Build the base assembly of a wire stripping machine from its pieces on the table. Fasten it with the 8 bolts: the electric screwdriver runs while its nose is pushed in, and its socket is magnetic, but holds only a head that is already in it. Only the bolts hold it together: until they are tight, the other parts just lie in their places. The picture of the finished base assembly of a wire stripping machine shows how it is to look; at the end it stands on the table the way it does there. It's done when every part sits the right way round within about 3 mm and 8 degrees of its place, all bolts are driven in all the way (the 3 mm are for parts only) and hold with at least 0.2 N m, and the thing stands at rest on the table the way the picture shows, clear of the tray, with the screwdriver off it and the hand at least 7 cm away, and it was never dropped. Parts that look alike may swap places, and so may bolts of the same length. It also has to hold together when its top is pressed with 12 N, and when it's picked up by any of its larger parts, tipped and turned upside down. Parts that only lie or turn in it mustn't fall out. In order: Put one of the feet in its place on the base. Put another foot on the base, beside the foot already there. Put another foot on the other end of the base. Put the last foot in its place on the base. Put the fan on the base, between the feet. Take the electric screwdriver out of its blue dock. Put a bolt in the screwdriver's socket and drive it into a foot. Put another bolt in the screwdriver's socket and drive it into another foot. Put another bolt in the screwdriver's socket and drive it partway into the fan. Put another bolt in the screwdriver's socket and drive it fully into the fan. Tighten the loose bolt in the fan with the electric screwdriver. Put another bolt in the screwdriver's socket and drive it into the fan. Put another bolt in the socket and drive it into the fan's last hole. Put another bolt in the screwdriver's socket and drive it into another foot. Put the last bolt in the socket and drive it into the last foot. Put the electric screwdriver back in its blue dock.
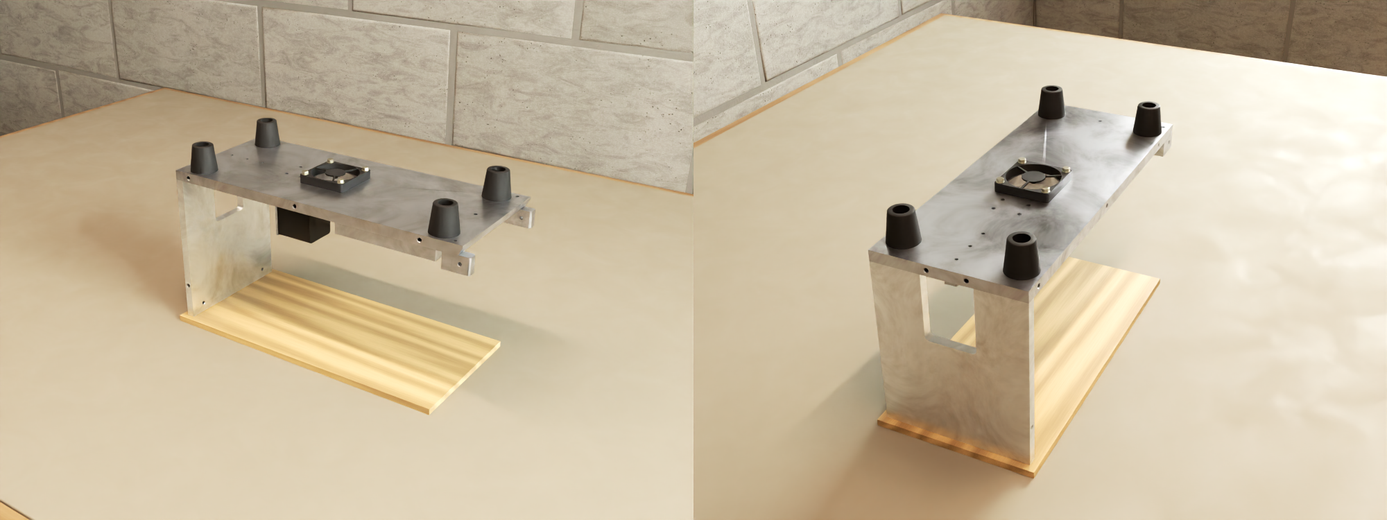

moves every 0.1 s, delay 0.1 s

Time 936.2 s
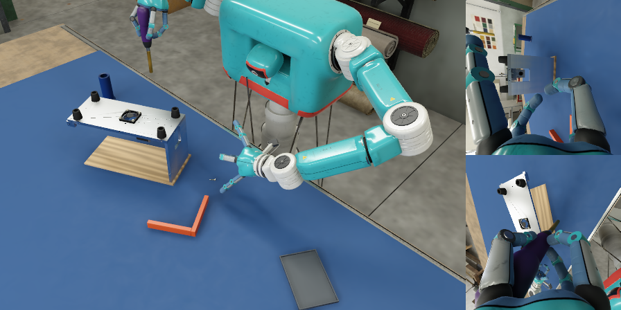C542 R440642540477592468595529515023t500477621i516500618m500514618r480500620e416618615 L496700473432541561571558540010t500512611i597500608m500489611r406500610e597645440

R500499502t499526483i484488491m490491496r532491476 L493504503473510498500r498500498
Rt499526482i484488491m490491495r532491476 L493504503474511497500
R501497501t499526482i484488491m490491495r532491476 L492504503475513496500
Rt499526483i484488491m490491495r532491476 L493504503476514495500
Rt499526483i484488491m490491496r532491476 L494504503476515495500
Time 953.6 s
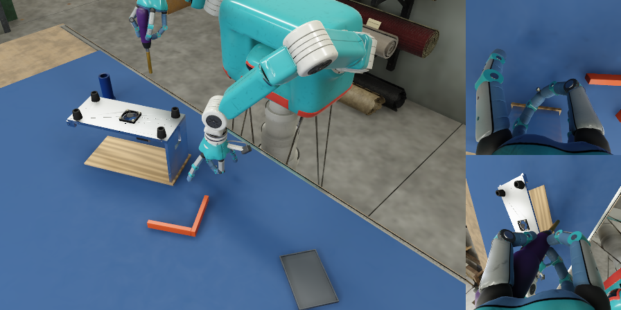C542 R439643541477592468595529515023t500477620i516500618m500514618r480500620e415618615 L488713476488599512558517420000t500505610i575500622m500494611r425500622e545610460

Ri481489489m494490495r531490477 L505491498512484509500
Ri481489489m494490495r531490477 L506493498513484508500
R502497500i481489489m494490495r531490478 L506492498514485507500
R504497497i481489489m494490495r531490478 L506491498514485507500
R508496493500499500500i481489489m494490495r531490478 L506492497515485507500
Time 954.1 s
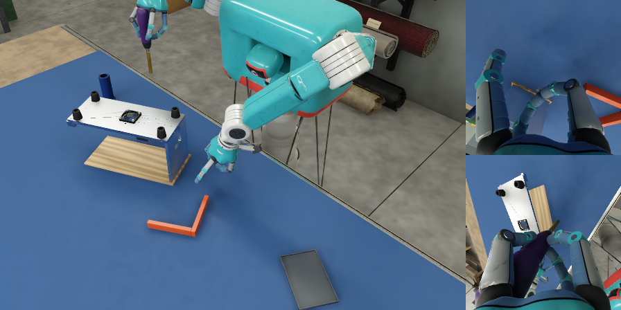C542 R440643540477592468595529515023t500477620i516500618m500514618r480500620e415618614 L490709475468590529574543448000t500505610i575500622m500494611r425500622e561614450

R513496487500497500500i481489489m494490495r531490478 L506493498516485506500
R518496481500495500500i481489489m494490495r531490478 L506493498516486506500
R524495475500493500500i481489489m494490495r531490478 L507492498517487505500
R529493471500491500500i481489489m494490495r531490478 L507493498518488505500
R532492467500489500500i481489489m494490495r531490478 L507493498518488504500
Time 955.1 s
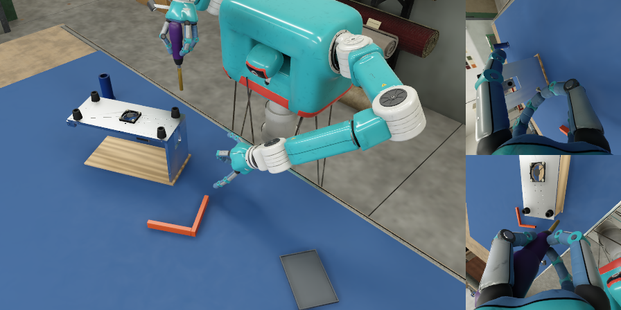C542 R469639508489593464584528547023t500478620i516500618m500514618r480500620e428614577 L496702473436552556573563525000t500505610i575500622m500494611r425500622e593640440

R532493467499488500500i481489489m494490495r531490478 L505493499521493502500
R532494467499489500500i481489489m494490495r531490478 L505492500521493502500
R532494467498490500500i481489489m494490495r531490478 L506493499521494502500
R530495469498491500500i481489489m494490495r531490478 L506493499521495501500
R526495474499492501500i481489489m494490495r531490478 L505493500522496501500
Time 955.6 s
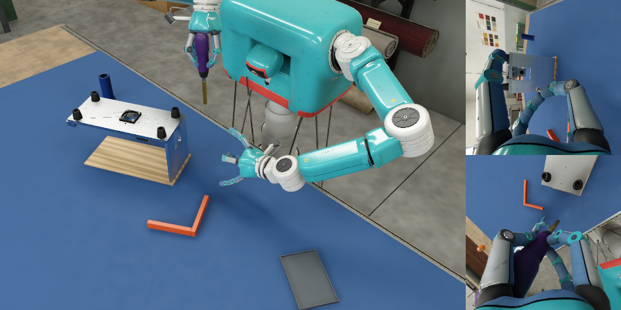C542 R486637489497592461573528562023t500478620i516500618m500514618r480500620e443613561 L498699473427526564567548557000t500504610i575500622m500494611r425500622e601651440

R520496481499494501500i481489489m494490495r531490478 L503493502521497501500
R514496487499497500500i481489489m494490495r531490478 L500493505519497501500
R508497493i481489489m494490495r531490478 L496493508516498501500
R504497498i481489489m494490495r531490478 L492494510513499501500
Ri481489489m494490495r531490478 L490495512509499501500
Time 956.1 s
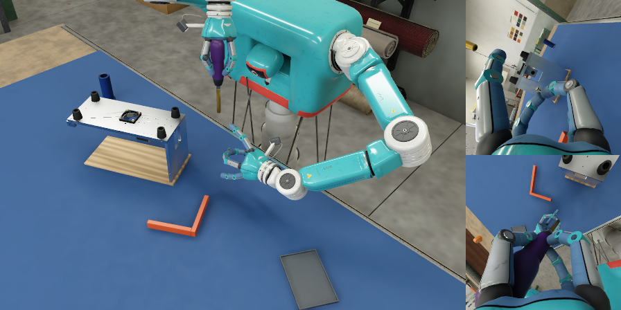C542 R493637482499592461569529566023t500478620i516500618m500514618r480500620e450612556 L497695475424503565564526573000t500504610i575500622m500494611r425500622e601660441

Ri481489489m494490495r531490478 L489496512505499500500
Ri481489489m494490495r531490478 L490497511502500500500
R501497501i481489489m494490495r531490478 L492498508
Ri481489489m494490495r531490478 L495498505t500496497
Ri481489489m494490495r531490478 L498498502
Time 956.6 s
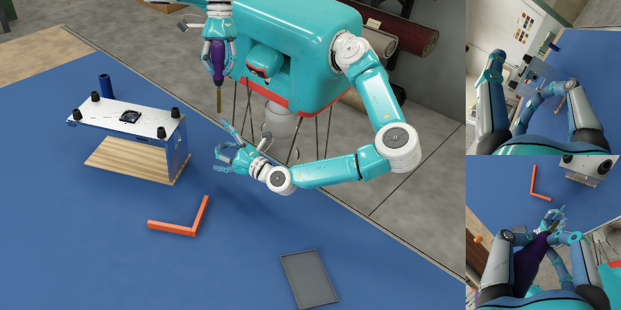C542 R493637482499592461569529566023t500478620i516500618m500514618r480500620e450612556 L492695480424500565563523574000t500504610i575500622m500494611r425500622e597663441

Ri481489489m494490495r531490478 Lm500510492
Ri481489489m494490495r531490478
Ri481489489m494490495r531490478
Ri481489489m494490495r531490478
Ri481489489m494490495r531490478
Ri481489489m494490495r531490478
Ri481489489m494490495r531490478
Ri481489489m494490495r531490478
Ri481489489m494490495r531490478
Ri481489489m494490495r531490478
Ri480489489m494490495r531490478
Ri480489489m494490495r531490478
Ri480489488m494490495r531490478
Ri480489488m494490495r531490478
Ri480489488m494490495r531490478
Ri480489488m495490495r531490478
Ri480489488m495490495r531490478
Ri480489488m495490495r531490478
Ri480489488m495490495r531490478
Ri480489488m495490495r531490478
Ri480489488m495490495r531490478
Ri480489488m495490495r531490478
Ri480489488m495490495r531490478
Ri480489488m495490495r531490478
Ri480489488m495490495r531490478
Ri480489488m495490495r531490478
Ri480489488m495489495r531490478
Ri480489488m495489495r531490478
Ri480489488m495489495r531490478
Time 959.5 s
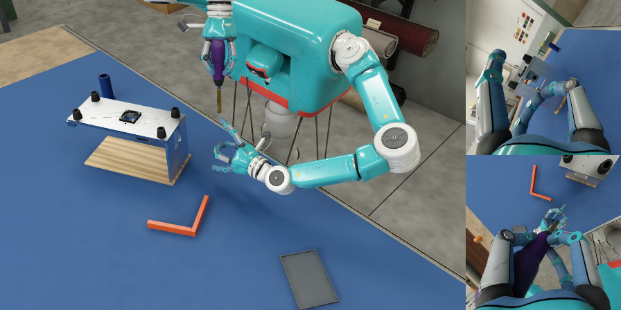C542 R493637482499592461569529566023t500478620i516500618m500514618r480500620e450612556 L492695480424500565563523574000t500504610i575500622m500494611r425500622e597663441

Ri480489488m495489494r531490478
Ri480489488m495489494r531490478
R500499501500499500500i480489488m495489494r531490478
R500502501500497500500t500526483i480489488m495489494r531490478
R500506501500495500500i480489488m495489494r531490478
R501512500500493500500i480489487m495489494r531490478
R500518501500491500500i480489487m495489494r531490478
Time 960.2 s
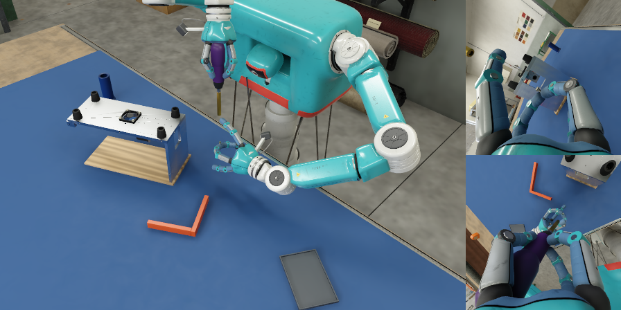C542 R493641482502592461564529571023t500478620i516500618m500514618r480500620e448615556 L492695480424500565563523574000t500504610i575500622m500494611r425500622e597663441

R499522501500488500500i480489487m495489494r531490478
R498523502500488500500i480489487m495489494r531490478
R500522502500489500500i480489487m495489494r531490478
R501517501500491500500i480489487m495489494r530490478
R501510501500494500500i480489487m495489494r530490478
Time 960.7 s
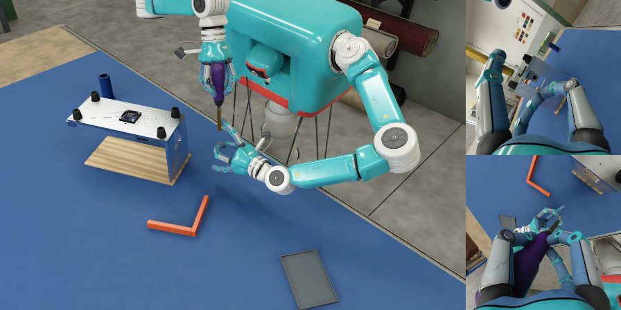C542 R492654482510592463548529583023t500478620i516500618m500514618r480500620e443624556 L492695480424500565563523574000t500504610i575500622m500494611r425500622e597663441

R500504501499497500500i480489487m495489494r530490478
R500501501i480489487m495489494r530490478
Ri480489487m495489494r530490478
Ri480489487m495489494r530490478
Ri480489487m495489494r530490478
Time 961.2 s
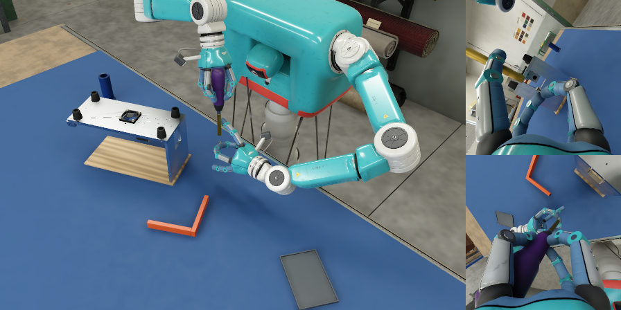C542 R492656482511592462546529584023t500478620i516500618m500514618r480500620e442626556 L492695480424500565563523574000t500504610i575500622m500494611r425500622e597663441

Ri480489487m495489494r530490478
Ri480489487m495489494r530490478
Ri480489487m495489494r530490478
Ri480489487m495489494r530490478
Ri480489487m495489494r530490478
Ri480489487m495489494r530490478
R501497501i480489487m495489494r530490478
Ri480489487m495489494r530490478
Ri480489487m495489494r530490478
Ri480489487m495489494r530490478
Ri480489487m495489494r530490478 Lt500497498
Ri480489488m495489494r530490479
Ri480489488m495489494r530490479
Ri480489488m495489494r530490479
Ri480489488m495489494r530490479
Ri480489488m495489494r530490479
Ri480489488m495489494r530490479
Ri480489488m495489494r530490479
Ri480489488m495489494r530490479
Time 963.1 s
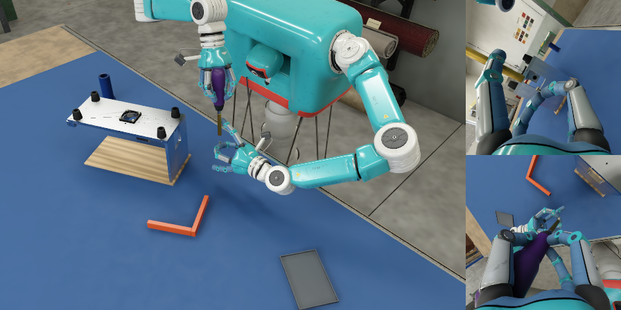C542 R492656482511592462546529584023t500478620i516500618m500514618r480500620e442626556 L492695480424500565563523574000t500504610i575500622m500494611r425500622e597663441

Ri480489487m495489494r530490479
Ri480489487m495489494r530490479
Ri480489487m495489494r530490479
Ri480489487m495489494r530490479
Ri480489487m495489494r530490479 Lm500510491
Ri480489487m495489494r530490479
Ri480489487m495489494r530490479 Lt500499499i501500500m500507494r499500499
Ri480489487m496489494r530490479 Lt500499500i505500498m500506495r496500498
Ri480489487m496489494r530490479 Li507500497r493500497
Ri480489487m496489494r530490479 Li507500496r493500496
Ri480489487m496489494r530490479 Lm500507494r495500497
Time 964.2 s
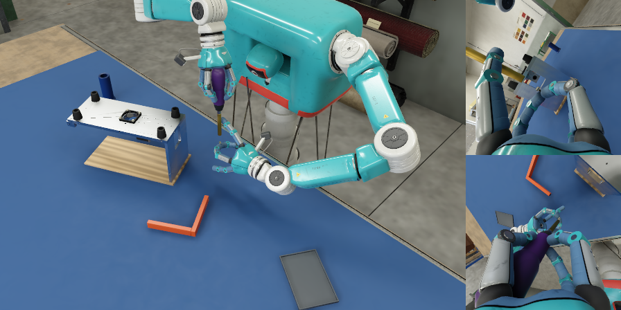C542 R492656482511592462546529584023t500478620i516500618m500514618r480500620e442626556 L492695480424500565563523574000t500505611i581500620m500494611r420500620e597663441

Ri480489487m496489494r530490479 Lt500498499i501500499r498500499
Ri480489487m496489494r530490479 Li499500501m500508493r501500501
Ri480489487m496489494r530490479 Lt500497498i497500502m500509492r503500502
Ri480489487m496489494r530490479 Lt500496497i496500502m500510491r504500502
Ri480489487m496489494r530490479
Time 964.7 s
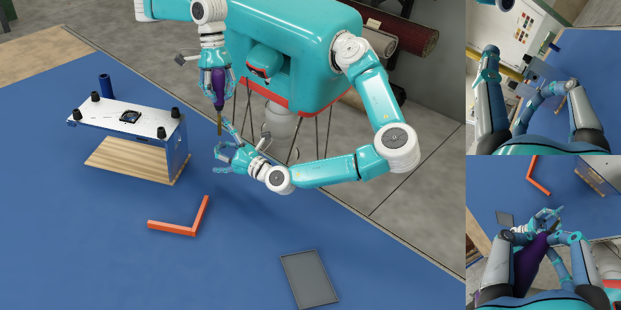C542 R492656482511592462546529584023t500478620i516500618m500514618r480500620e442626556 L492695480424500565563523574000t500505610i582500619m500494611r418500619e597663441

Ri480489487m496489494r530490479 Lt500496498i496500502r503500502
Ri480489487m496489494r530490479 Li497500502r504500502
Ri479489487m496489494r530490479 Lr503500501
Ri479489487m496489494r530490479 Li498500501r501500500
Ri479489487m496489494r530490479 Li499500500m500511491r501500500
Ri479489487m496489494r530490479
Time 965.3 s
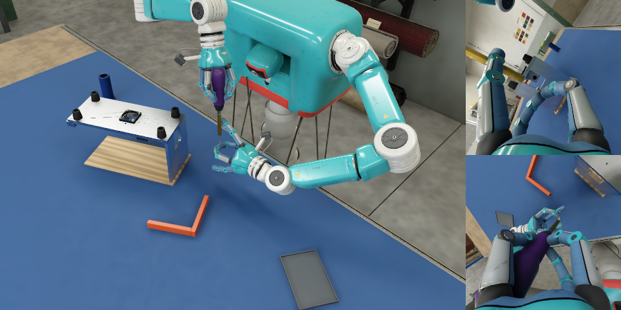C542 R492656482511592462546529584023t500478620i516500618m500514618r480500620e442626556 L492695480424500565563523574000t500504610i576500622m500494611r423500621e597663441

Ri479489487m496489494r530490479 Li499500500
Ri479489487m496489494r530490479 Lt500497499i500500499m500509493
Ri479489487m496489494r530490479 Lt500499500i504500498m500506495r496500498
Ri479489487m496489494r530490479 Li507500497m500506494r494500497
Ri479489487m496489494r530490479 Li507500497r493500497
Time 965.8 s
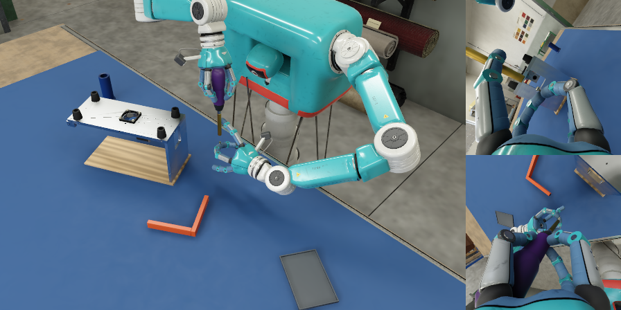C542 R492656482511592462546529584023t500478620i516500618m500514618r480500620e442626556 L492695480424500565563523574000t500504611i577500621m500495611r423500621e597663441

Ri479489487m496489494r530490479 Li505500497r494500497
R501500500i479489487m496489494r530490479 Li504500498
R501503500i479489487m496489494r530490479
R501506500i479489487m496489494r530490479 Li502500499r498500499
R501508500i479489487m496489494r530490479
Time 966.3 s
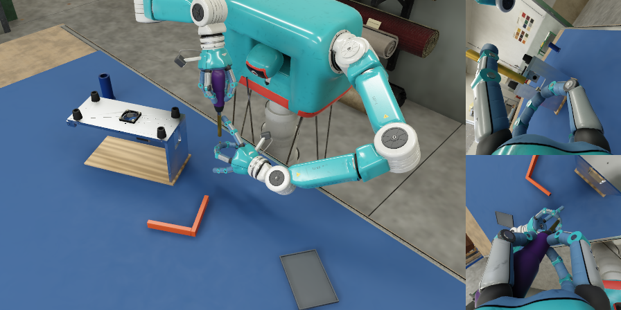C542 R492658482511592462546529584023t500478620i516500618m500514618r480500620e442627556 L492695480424500565563523574000t500504611i585500617m500495611r416500617e597663441

R501506500i479489487m496489494r530490479
R501503500i479489487m496489494r530490479
R500501501i479489487m496489494r530490479
R500500501i479489487m496489494r530490480 Lm500506495
Ri479489487m496489494r530490480 L500498501
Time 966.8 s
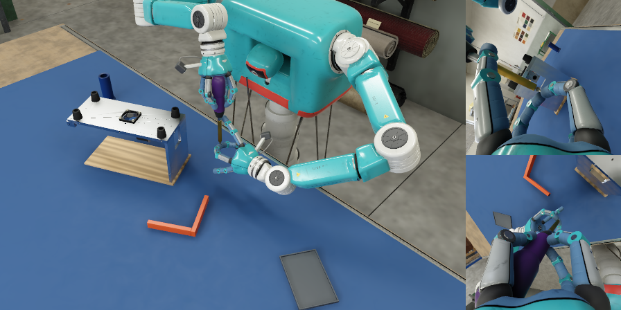C542 R492661482511592462546529584023t500478620i516500618m500514618r480500620e441629556 L492695480424500565563523574000t500504611i585500617m500495610r414500617e597663441

R501498502i479489487m496489494r530490479
Ri479489487m496489494r530490479
R501498502i479489487m496489494r530490479
Ri479489487m496489494r530490479
Ri479489487m496489494r530490479
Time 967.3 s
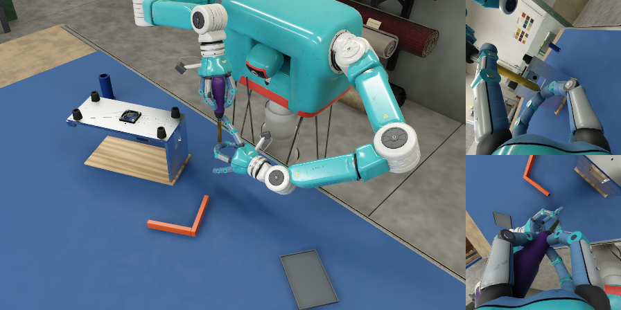C542 R492662482511592462546529584023t500478620i516500618m500514618r480500620e441629556 L491695480424500565563523574000t500504611i585500617m500495610r414500617e597663441

Ri479489487m496489494r530490479 L501498501
R501498501i479489487m496489494r530490479
Ri479489487m496489494r530490479
Ri479489487m496489494r530490479
R501498500i479489487m496489494r530490479
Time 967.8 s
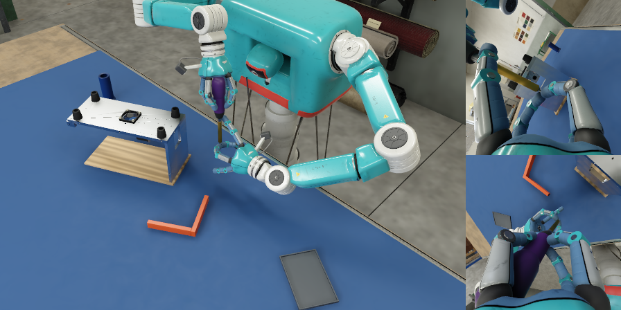C542 R492662482511592462546529584023t500478620i516500618m500514618r480500620e441629556 L491695480424500565563523574000t500504611i585500617m500495610r414500617e597663441

Ri479489487m496489494r530490479
Ri479489487m496489493r530490479 Lt500499499
R501498501i479489487m496489493r530490479
Ri479489487m496489494r530490480
Ri479489487m496489494r530490479
